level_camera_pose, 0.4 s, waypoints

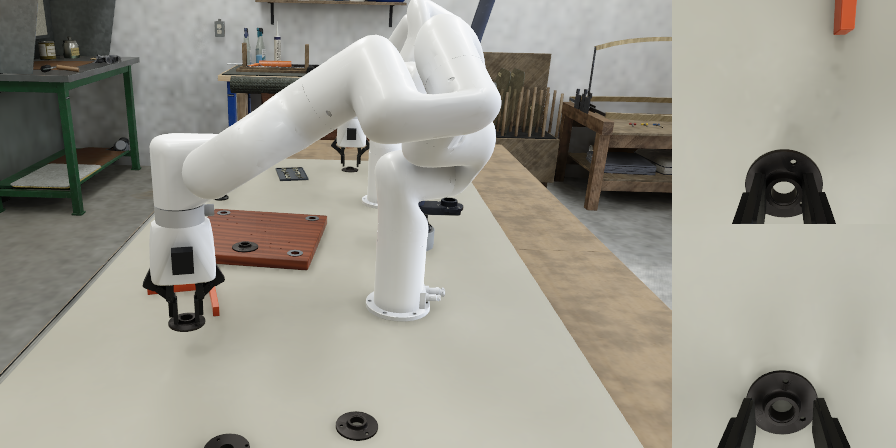R 63 526 2109, 0 100 0, 100 0 -2, 42. L -236 476 899, 0 100 0, 97 0 24, 27. Camera 565, 1 34 94, 100 -2 0
R516632777500600500600500498042 L441619475500600500597500524027

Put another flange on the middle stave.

L445613515500600500598500479017
